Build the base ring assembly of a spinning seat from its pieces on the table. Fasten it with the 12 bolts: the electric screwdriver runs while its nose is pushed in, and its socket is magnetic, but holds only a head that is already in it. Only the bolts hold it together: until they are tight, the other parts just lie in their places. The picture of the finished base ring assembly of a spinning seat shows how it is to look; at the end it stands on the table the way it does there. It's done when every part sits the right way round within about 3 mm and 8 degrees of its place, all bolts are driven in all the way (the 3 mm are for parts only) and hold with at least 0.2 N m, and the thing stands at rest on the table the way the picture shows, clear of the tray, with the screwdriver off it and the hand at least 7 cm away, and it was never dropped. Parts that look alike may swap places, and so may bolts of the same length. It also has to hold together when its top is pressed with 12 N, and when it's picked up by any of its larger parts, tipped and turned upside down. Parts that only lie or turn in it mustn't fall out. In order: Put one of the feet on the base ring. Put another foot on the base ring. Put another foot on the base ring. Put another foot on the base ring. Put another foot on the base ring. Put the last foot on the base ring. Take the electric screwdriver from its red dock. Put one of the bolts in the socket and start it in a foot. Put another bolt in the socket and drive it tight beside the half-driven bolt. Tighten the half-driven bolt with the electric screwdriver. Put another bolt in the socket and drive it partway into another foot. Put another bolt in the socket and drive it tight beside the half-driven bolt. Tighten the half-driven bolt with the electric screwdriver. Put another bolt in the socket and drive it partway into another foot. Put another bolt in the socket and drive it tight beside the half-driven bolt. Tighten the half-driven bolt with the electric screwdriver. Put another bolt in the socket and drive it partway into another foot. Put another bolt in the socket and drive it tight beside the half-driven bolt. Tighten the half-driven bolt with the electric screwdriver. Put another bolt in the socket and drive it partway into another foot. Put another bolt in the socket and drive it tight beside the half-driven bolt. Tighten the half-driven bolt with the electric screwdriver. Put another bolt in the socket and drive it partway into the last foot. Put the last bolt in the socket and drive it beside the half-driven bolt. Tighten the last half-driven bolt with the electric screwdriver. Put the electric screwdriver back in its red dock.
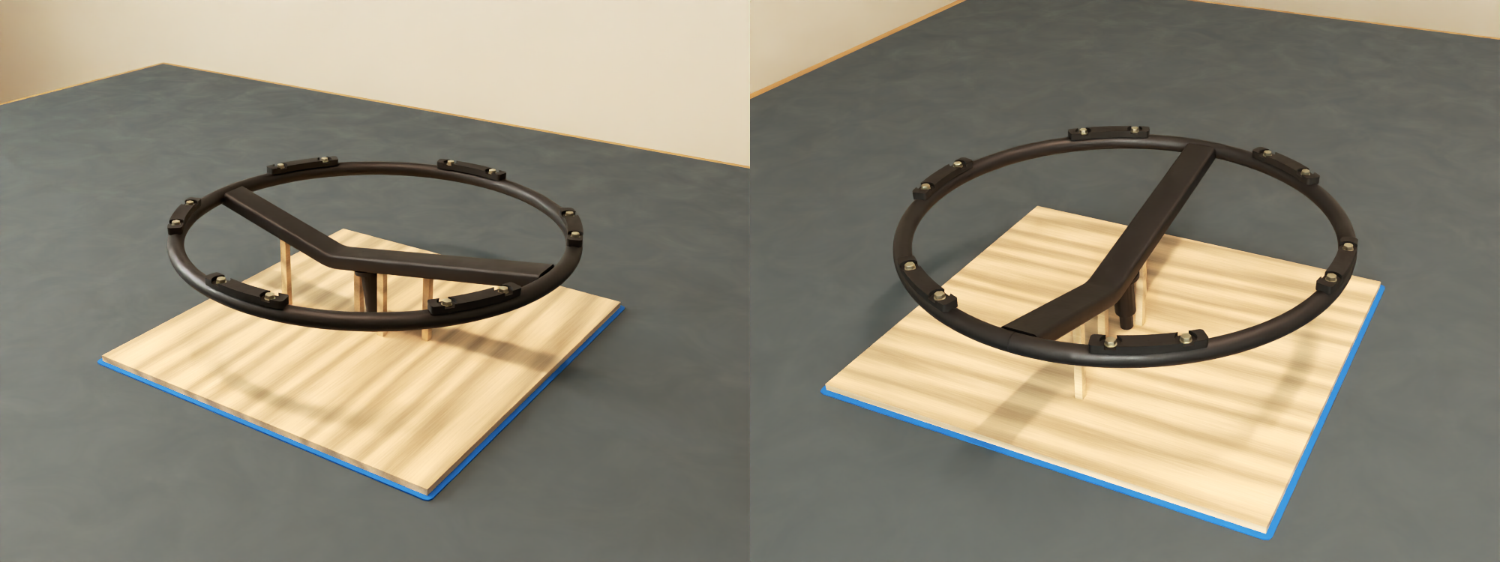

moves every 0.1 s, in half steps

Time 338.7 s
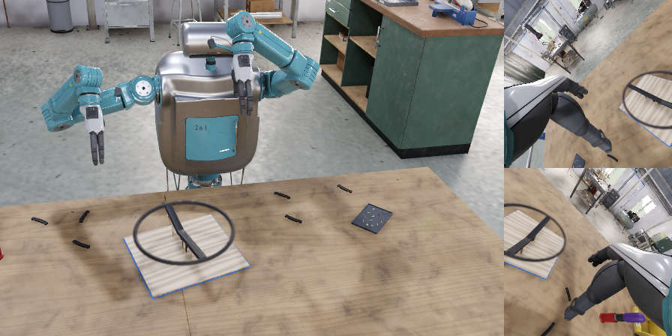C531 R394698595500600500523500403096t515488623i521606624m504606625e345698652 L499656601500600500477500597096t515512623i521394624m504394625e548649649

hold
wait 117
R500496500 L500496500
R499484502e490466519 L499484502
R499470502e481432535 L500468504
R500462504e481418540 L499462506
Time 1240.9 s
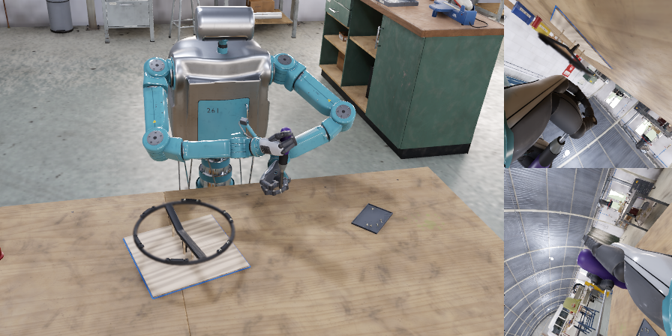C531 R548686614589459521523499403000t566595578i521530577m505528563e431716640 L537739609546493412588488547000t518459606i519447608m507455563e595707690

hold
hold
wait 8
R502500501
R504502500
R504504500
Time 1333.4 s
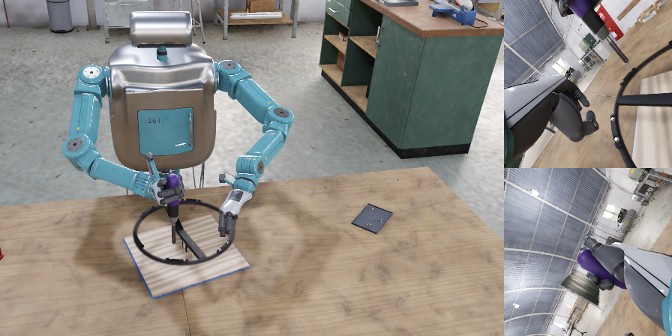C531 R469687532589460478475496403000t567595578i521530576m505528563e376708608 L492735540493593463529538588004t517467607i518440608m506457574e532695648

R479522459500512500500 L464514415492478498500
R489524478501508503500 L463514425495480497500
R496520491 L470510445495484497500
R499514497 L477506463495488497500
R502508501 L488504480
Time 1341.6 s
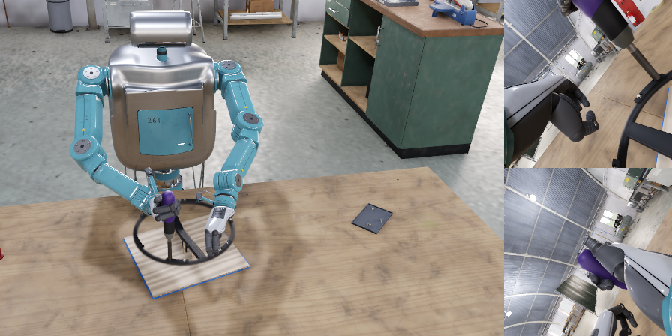C531 R467697528588460474471496405000t567595578i521530576m505528563e381710610 L485738524500591459516541590004t517467607i518440608m506457574e506695635

hold
hold
hold
hold
hold
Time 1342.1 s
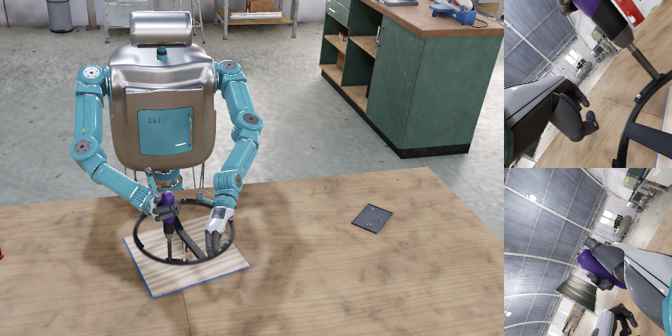C531 R467697528588460474470496405000t567595578i521530576m505528563e381710610 L485738524500591459516541590004t517467607i518440608m506457574e506695635

hold
hold
hold
hold
hold
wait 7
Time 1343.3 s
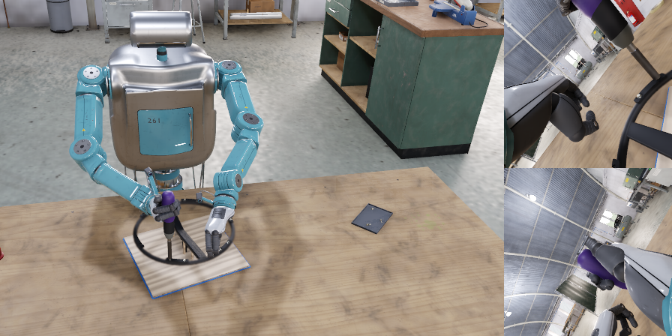C531 R467697528588460474471496405000t567595578i521530576m505528563e381710610 L485738524500591459516541590004t517467607i518440608m506457574e506695635

hold
hold
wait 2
R499496497
hold
R502496501
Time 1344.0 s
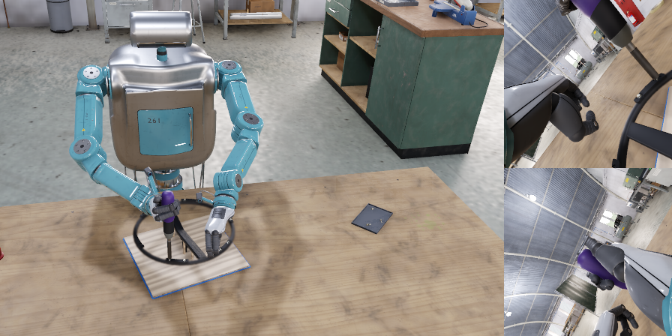C531 R467696528588460474471496405000t567595578i521530576m505528563e381710610 L485738524500591459516541590004t517467607i518440608m506457574e506695635

R501500503
hold
R500502500
R502502501
hold
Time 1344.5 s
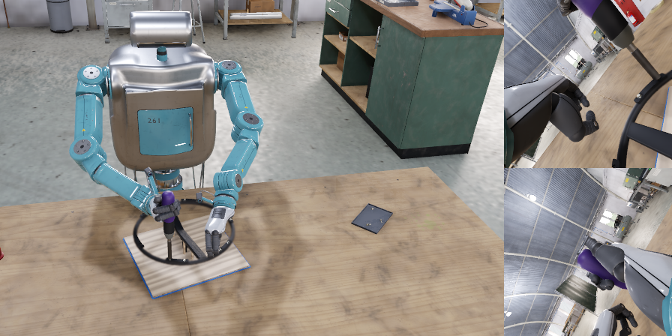C531 R467697528588460474470496405000t567595578i521530576m505528563e381710610 L485738524500591459516541590004t517467607i518440608m506457574e506695635

hold
hold
hold
hold
hold
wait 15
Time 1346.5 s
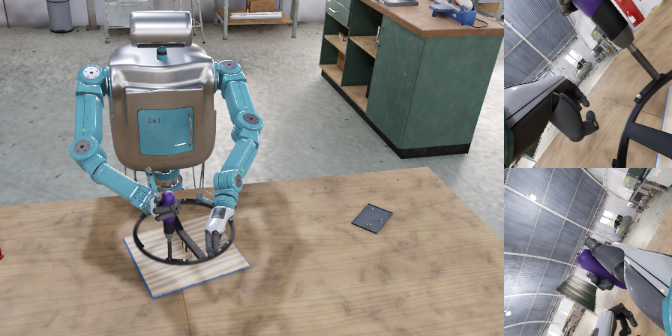C531 R467697528588460474471496405000t567595578i521530576m505528563e381710610 L485738524500591459516541590004t517467607i518440608m506457574e506695635

hold
R501500498
R499500497
R499500497
R499500497
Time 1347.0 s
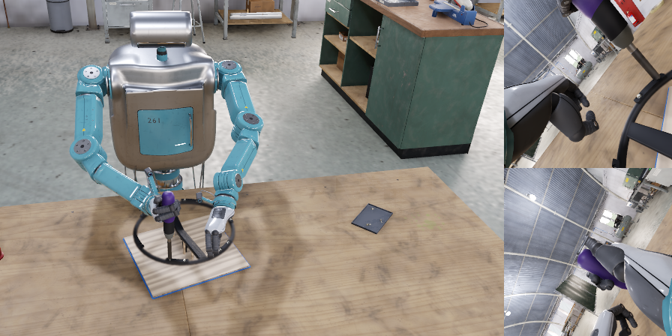C531 R467697527588460474471496405000t567595578i521530576m505528563e381710610 L485738524500591459516541590004t517467607i518440608m506457574e506695635

R500500496
R501500498
hold
R501498503
hold
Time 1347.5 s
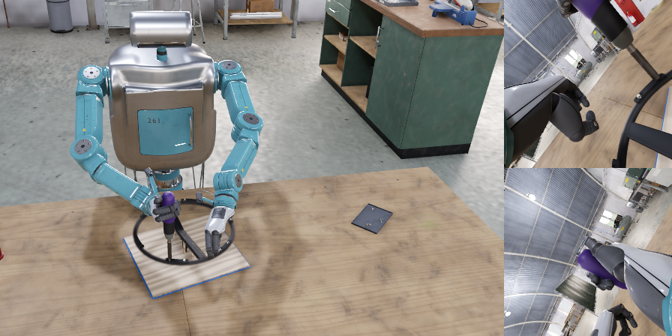C531 R467697527588460474470497405000t567595578i521530576m505528563e381710610 L485738524500591459516541590004t517467607i518440608m506457574e506695635

hold
R499500502
hold
hold
hold
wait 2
